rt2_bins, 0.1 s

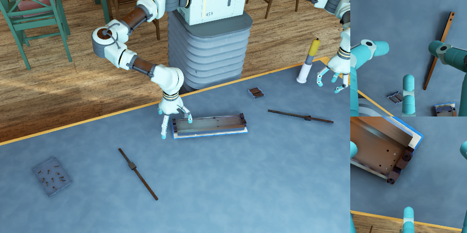R 431 -350 51, 0 0 -100, -23 -97 0, 140, tips 0 -78 147, 68 39 147, -67 39 147. L 548 329 140, 0 0 -100, 100 0 0, 59, tips 0 38 146, 33 -19 147, -32 -19 147. Base. Camera 1216 -636 986, -63 24 -73, 36 93 0

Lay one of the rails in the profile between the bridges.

0 136 116 128 128 127 136 26 128 130 128 128 128 128 128 128 128 128 128 128 128 128 128 148 128 128 128 128 128 128 128 128 128 128 128 128
